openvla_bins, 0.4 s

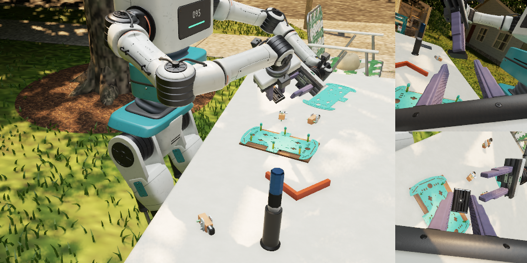R 247 -123 1198, 16 32 93, 85 -52 3, 33. L 304 -147 1276, -67 32 -67, -63 -73 28, 54. Base. Camera 658, -1 -88 -47

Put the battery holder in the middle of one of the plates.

140 143 142 101 162 201 47 128 112 155 188 76 157 107 128 128 128
